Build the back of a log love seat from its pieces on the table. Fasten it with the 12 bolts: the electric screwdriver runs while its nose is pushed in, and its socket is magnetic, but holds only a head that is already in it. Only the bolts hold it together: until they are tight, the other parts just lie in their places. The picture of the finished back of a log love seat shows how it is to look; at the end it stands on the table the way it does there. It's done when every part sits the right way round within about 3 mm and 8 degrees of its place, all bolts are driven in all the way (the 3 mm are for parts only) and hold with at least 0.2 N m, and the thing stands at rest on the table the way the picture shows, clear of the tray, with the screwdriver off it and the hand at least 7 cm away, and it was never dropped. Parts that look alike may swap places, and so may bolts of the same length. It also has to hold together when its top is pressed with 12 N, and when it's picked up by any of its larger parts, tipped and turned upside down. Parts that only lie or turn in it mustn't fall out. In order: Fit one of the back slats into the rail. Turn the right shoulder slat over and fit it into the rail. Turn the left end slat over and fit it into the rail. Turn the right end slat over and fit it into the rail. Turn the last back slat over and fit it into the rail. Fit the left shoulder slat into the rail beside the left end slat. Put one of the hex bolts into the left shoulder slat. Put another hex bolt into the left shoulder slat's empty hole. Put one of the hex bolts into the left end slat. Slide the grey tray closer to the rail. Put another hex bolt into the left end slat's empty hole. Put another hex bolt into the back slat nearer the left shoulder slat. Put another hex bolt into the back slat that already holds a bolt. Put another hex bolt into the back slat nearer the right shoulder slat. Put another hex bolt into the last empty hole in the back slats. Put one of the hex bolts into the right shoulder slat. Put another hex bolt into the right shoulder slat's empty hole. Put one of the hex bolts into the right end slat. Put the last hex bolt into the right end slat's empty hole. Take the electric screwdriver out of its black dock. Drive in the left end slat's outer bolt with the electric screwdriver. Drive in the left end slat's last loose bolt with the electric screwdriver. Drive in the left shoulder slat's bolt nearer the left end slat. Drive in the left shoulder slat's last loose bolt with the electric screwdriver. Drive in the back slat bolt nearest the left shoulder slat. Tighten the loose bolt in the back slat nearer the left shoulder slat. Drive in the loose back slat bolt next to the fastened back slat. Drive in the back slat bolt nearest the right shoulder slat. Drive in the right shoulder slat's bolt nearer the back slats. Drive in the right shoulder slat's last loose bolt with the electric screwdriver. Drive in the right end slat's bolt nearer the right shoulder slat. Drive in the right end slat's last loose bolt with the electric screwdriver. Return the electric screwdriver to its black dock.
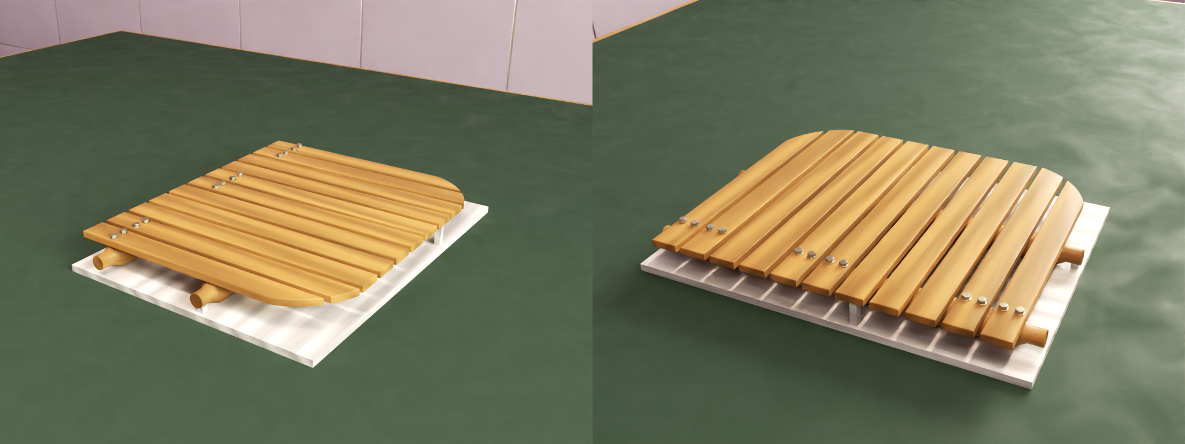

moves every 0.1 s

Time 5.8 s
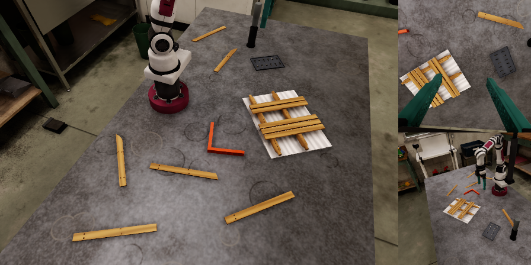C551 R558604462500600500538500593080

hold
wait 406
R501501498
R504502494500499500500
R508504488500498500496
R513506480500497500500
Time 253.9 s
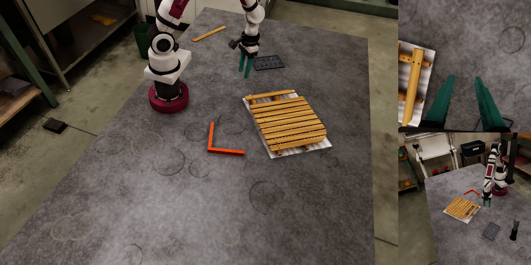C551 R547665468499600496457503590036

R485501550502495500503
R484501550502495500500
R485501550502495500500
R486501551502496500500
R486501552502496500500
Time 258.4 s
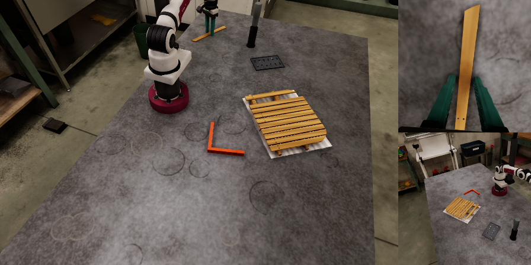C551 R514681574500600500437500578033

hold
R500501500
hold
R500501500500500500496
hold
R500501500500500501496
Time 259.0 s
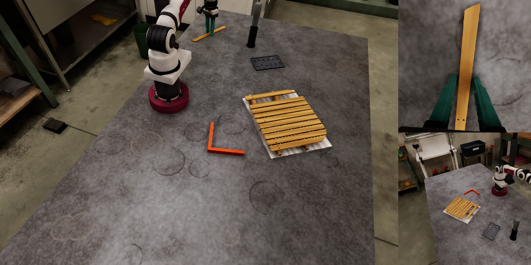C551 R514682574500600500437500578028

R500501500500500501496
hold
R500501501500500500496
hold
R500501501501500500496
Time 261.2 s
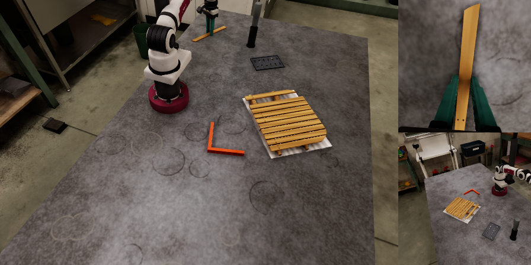C551 R514682574500600500437500578021

R500493500
R502489498500502500500
R506487494500505500500
R510486487499511500500
R514487478499517500500
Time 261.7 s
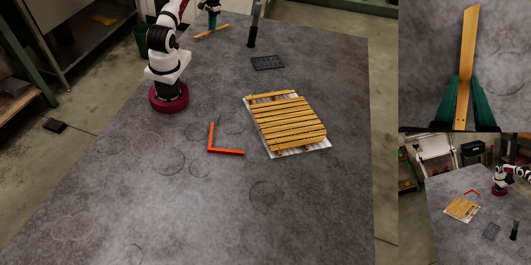C551 R517675570500600500447500585021

R518490468499523500500
R519494461499529500500
R519497456499533500500
R517499453499534500500
R513500451498534500500
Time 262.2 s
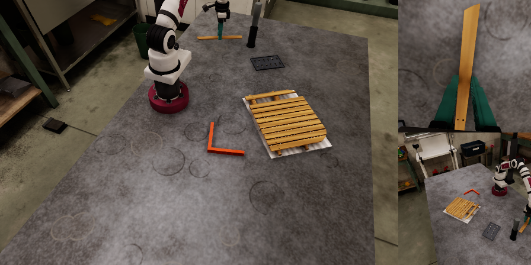C551 R527673547500600501501499600021

R509499449498534500500
R505499449499533500500
R502501451499532500500
R499504457499528500500
R498508465499522500500
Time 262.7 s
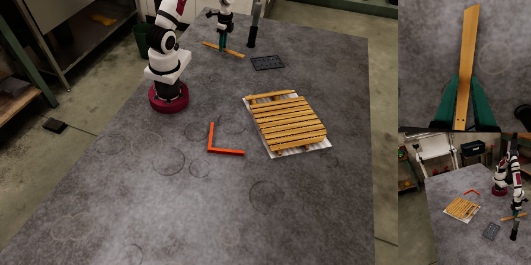C551 R529674522500600501555499583021

R497511475499516500500
R498513484499511500500
R499513492
R500511497
R500507499
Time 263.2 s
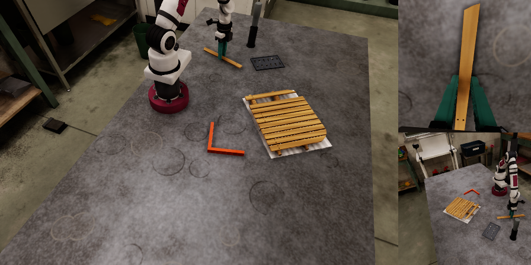C551 R528680516500600500566500575021

R500504499
hold
R500501500500501500500
hold
hold
hold
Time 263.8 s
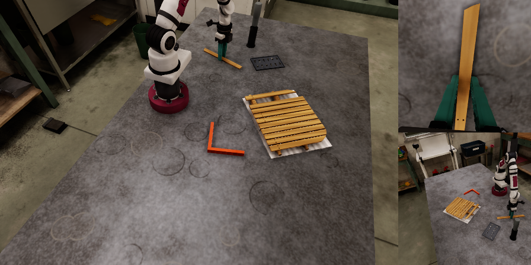C551 R528681516500600500566500575021

R499500500500500500514
R499500500500500500513
R500499500
hold
hold
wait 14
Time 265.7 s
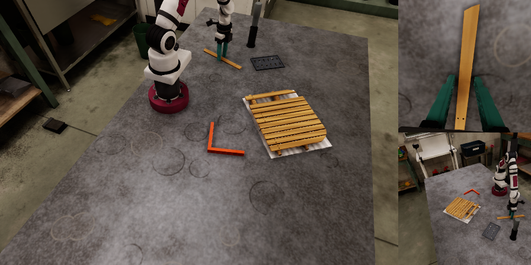C551 R528681516500600500566500575034

R500497500
R502494499500500500504
R506490496
R512487492
R517485487
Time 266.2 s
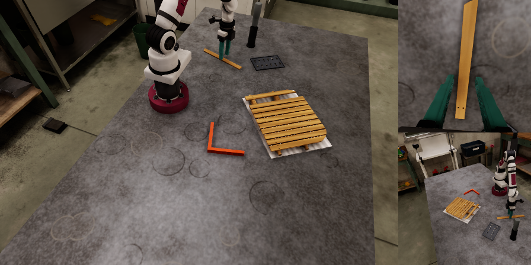C551 R532676513500600501566500575038

R522483483
R526483478
R526484476
R523487479499500500505
R518491483
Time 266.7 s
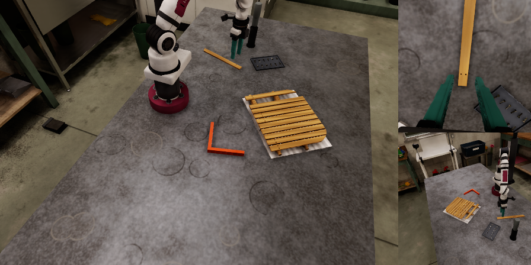C551 R544668502499600501566500575042

R512494488
R507495492500500500497
R504498496
hold
hold
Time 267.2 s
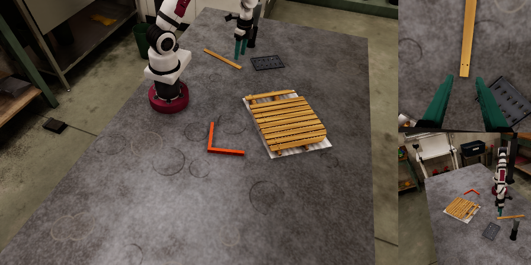C551 R547666499499600501566500575040

hold
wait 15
R500502500
R500506501500500500503
R499512501
R499517500500500500497
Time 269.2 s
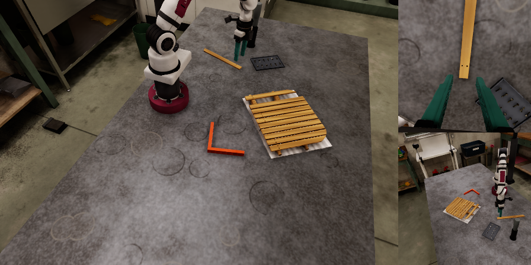C551 R547669500499600501566500575043

R500521500500500500497
R500522500500500499497
R500519500500500499497
R499514500500500500497
R500509500
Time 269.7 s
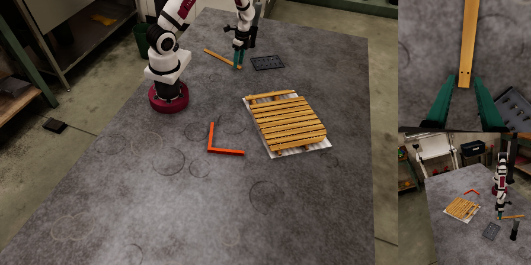C551 R547680500499600500566500575034

R500506500
R500503500500500500497
hold
hold
hold
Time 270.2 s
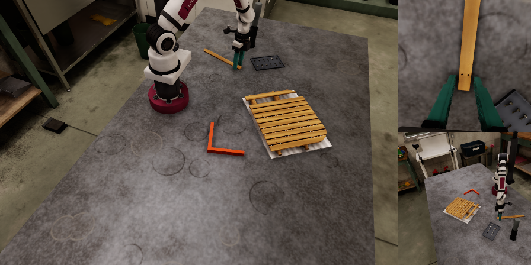C551 R547681500499600500566500575032

R500500500500500500497
hold
R500500500500500500497
hold
R500500500500500500497
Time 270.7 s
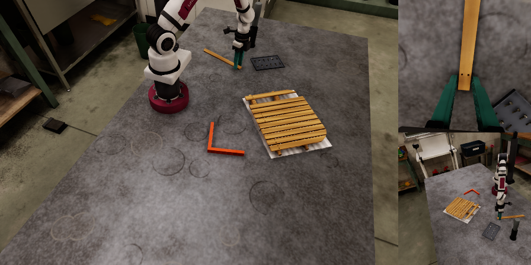C551 R547681500499600500566500575026

hold
R500500500500500500497
hold
R500500500500500500497
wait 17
R500498500
R500495500
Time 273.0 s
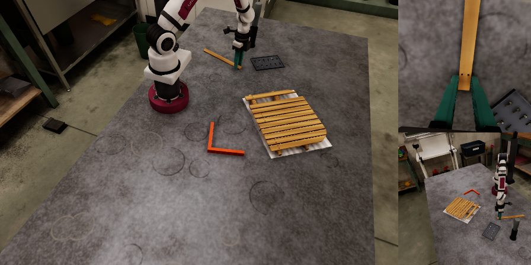C551 R547681500499600500566500575021

R501491499500501500500
R502486498500503500500
R504483492500508500500
R507482485500515500500
R510484476499523500500
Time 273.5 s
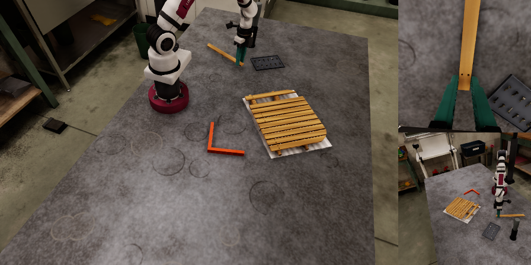C551 R549673496500600501575500566021

R512486468499529501500
R513488462499535501500
R514490459499538500500
R512491457498539500500
R510491456498540501500
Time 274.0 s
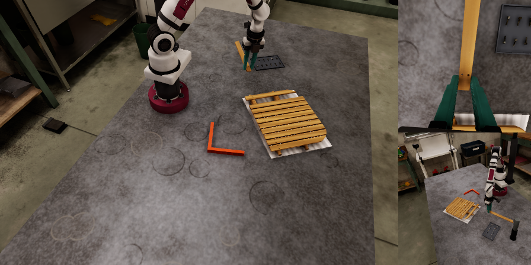C551 R556667475499600501600501507021

R508491457498539501500
R506492457498539501500
R503492457497540500500
R499492457497540500500
R497492457497539501500
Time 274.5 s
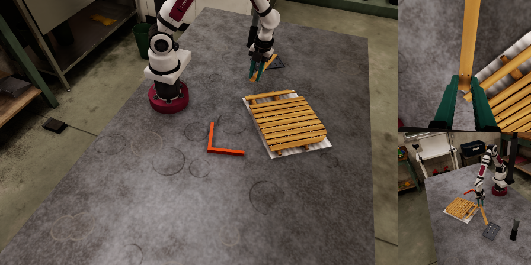C551 R558662452497600500578502437021

R497493458498538501500
R496496463498535500500
R496500470498530500500
R496506477498522501500
R497513484498514501500
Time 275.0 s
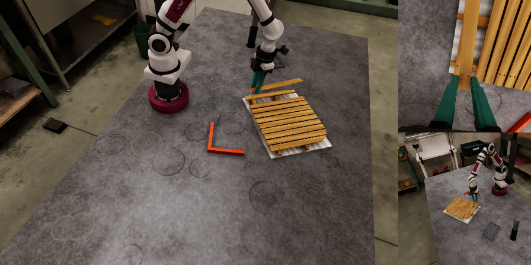C551 R556661434496600501529502404021

R498516491498508500500
R499516497499503500500
R499514500
R500510500
R501505500
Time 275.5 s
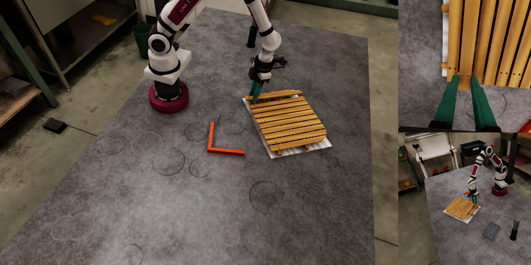C551 R555669431495600500523501403021

R500502500
hold
hold
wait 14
R500501500
R501503500
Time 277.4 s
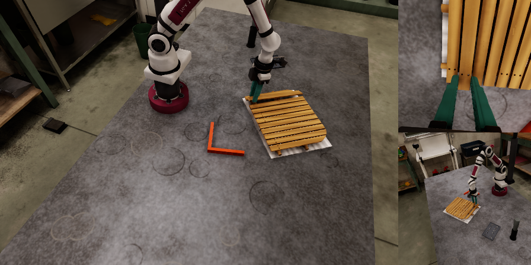C551 R555670431496600500523501403021

R501505500
R500506500
R500506500
R500506500
R500504500
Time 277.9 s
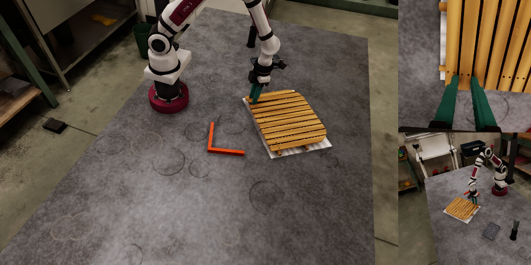C551 R555673431496600500523501403021

R500502500
R500501500
hold
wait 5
R500500500500500500506
hold
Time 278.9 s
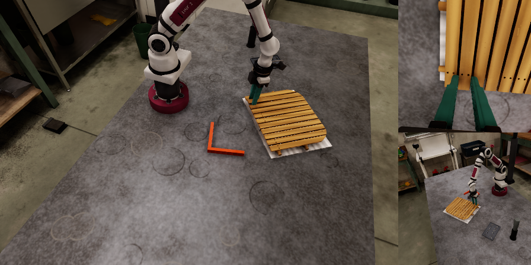C551 R555673431496600500523500403021

hold
hold
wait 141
R500499500
R500496500
R502492502501499500503
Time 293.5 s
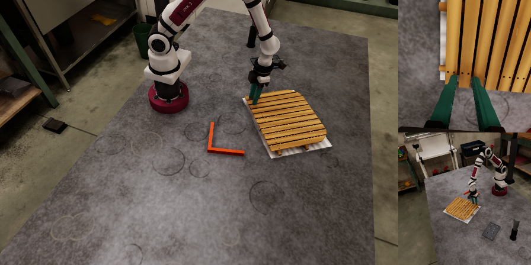C551 R555672431496600500523501403027

R506488506502495500500
R511485513504489500511
R516484521507483500500
R522485530510477500512
R527488539513471499500
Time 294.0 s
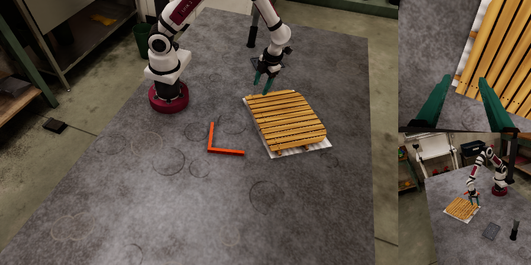C551 R564664443494599510551512415050

R528492545515468496512
R527496548517467494500
R526500549517466493506
R525502550518467491500
R522504551519468489500
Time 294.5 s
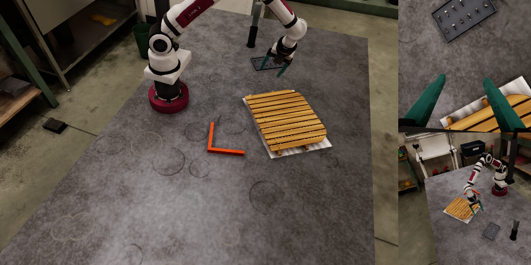C551 R578663469492593535592521466069

R519505552519469487500
R515506548518472487500
R513505541516477488500
R510504532513483490505
R507504521509489492500
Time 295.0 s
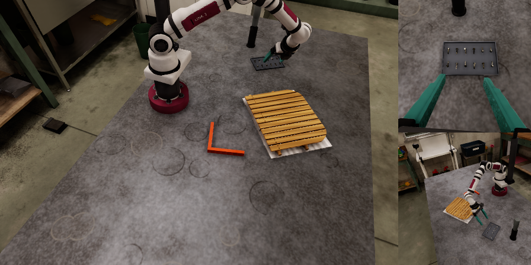C551 R585666491490583555599504513071

R504503512506493495500
R501501505503497498497
R500501501
hold
hold
hold
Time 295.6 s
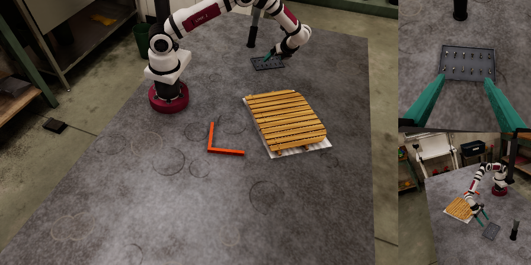C551 R586666493490581557599500517071

hold
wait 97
R500500502501500500486
R498502505504500501500
R496504508509499503472
R496505511514499504500
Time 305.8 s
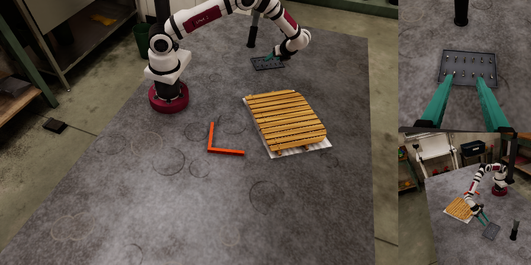C551 R585667496487575564598501518037

R496507513517500503477
R496511513518500503500
R497513511517500503493
R499512508513501502500
R500510505508501500500
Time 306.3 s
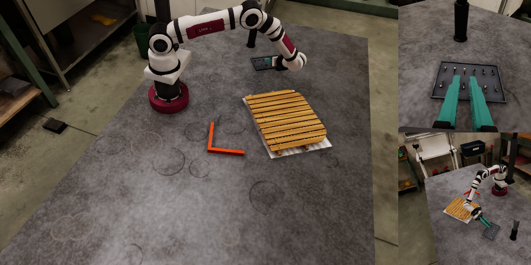C551 R583673501484554583598501518016

R500508502
R500506501501500500500
hold
hold
hold
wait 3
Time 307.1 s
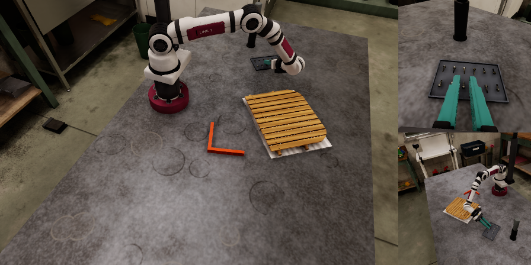C551 R583675502484553584598500518016

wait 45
R500501500500500500496
R500503500
R500505501
R500507500
R500507500
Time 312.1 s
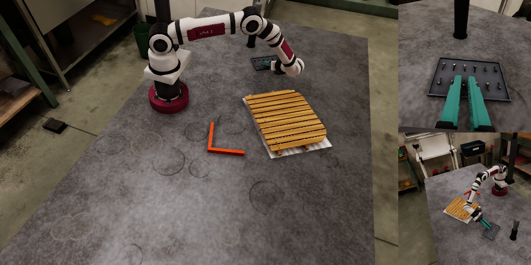C551 R583678502484552584598500518012

R500506500
R500505500
R500503500
R500502500
hold
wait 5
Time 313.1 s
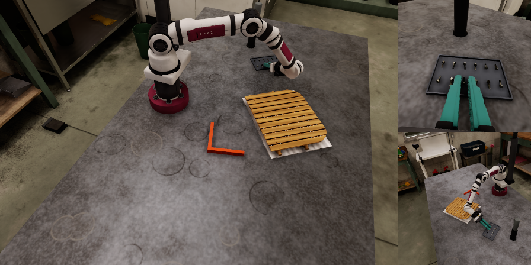C551 R583679502484552584598500518012

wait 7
R499501500500500500497
hold
hold
hold
R500501500499500500497
hold
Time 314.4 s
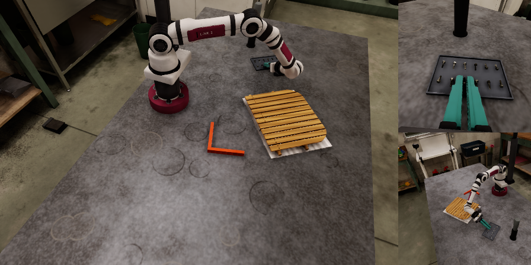C551 R583679502485552584598500518007

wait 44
R500500500
R500498500
R499494499
R496490497498499501500
R492487493495499502500
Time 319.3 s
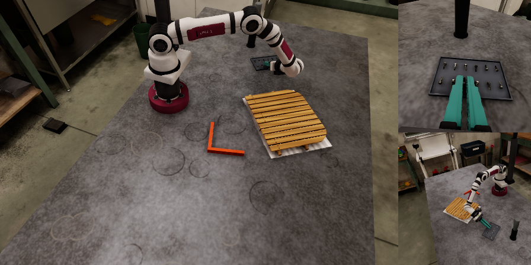C551 R583677501484553583598501518006

R485485487489498504500
R479485479483496506500
R473488470478495508500
R468491462473495508500
R469491454470496506500
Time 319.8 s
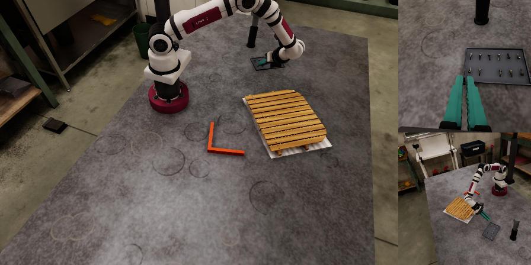C551 R570670488474575560596518520006

R472491449470496504500
R475491446470495502500
R479490444469495499500
R484490443469495495500
R490491443470494491500
